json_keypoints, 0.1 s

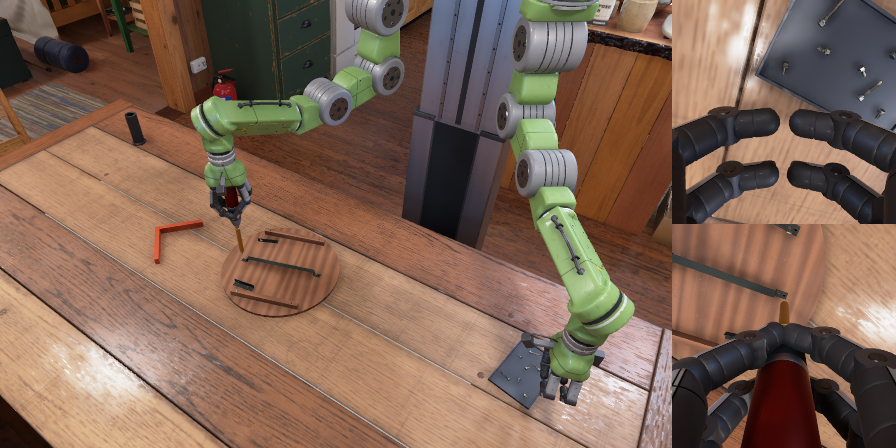R 511 -326 940, -1 1 -100, 64 -77 -1, 0, tips 19 -6 146, 18 6 145, -18 9 146, -18 -11 146. L 467 463 830, 0 -1 -100, -96 -28 0, 5, tips 18 10 131, 18 -11 131, -18 -10 130, -18 10 131. Base. Camera 1107 384 1710, -61 -42 -68, -56 83 0
{"right": {"points": [512.4, -327.5, 1060.3, 504.8, -318.7, 940.5, 517.5, -334.1, 940.2], "thumb": [19.2, -5.5, 145.6], "index": [18.4, 5.9, 145.1], "middle": [-18.4, 9.0, 145.7], "ring": [-18.4, -10.6, 145.8]}, "left": {"points": [466.8, 464.2, 950.4, 455.1, 459.8, 830.4, 478.8, 466.7, 830.4], "thumb": [18.2, 10.2, 130.7], "index": [18.4, -10.5, 130.6], "middle": [-18.4, -10.4, 130.3], "ring": [-18.4, 10.1, 130.6]}, "base": [0.0, 0.0, 0.000]}

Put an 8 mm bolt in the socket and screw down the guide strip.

{"right": {"points": [515.4, -324.4, 1053.4, 507.9, -315.7, 933.5, 520.6, -331.1, 933.3], "thumb": [18.0, 3.4, 141.3], "index": [18.4, -6.7, 138.9], "middle": [-18.4, -5.1, 138.6], "ring": [-18.4, 3.5, 139.3]}, "left": {"points": [466.8, 464.3, 950.3, 455.2, 459.9, 830.4, 478.6, 466.8, 830.3], "thumb": [18.2, 10.1, 131.0], "index": [18.4, -9.9, 130.8], "middle": [-18.4, -9.9, 130.6], "ring": [-18.4, 10.3, 130.6]}}
